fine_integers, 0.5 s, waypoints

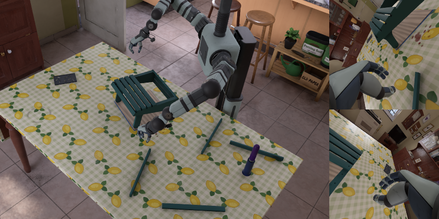R 504 -199 278, -1 0 -100, 100 0 -1, 24, tips 13 21 105, 19 58 105, 5 58 105, -8 33 55. L 518 426 150, 7 11 -99, -53 84 6, 30, tips 13 -18 104, 20 -61 105, 5 -60 105, -8 -34 56. Base. Camera 686 1559 1449, -16 -71 -69, -98 16 7
50384,-19949,27797,-22115,-22181,116,2420,1279,2098,10488,1944,5760,10516,515,5796,10545,-817,3346,5496,51804,42575,15017,-8411,29257,1339,2981,1282,-1812,10433,1994,-6083,10536,519,-6022,10497,-829,-3368,5563,0,0,0

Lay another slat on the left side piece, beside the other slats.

50417,-19949,27784,-22108,-22171,102,2419,1292,2096,10490,1945,5789,10518,511,5862,10532,-816,3346,5506,52933,50401,7568,-16635,26555,39,3015,1274,-1738,10434,1992,-6089,10534,516,-6029,10494,-831,-3368,5573,-2,30,-6
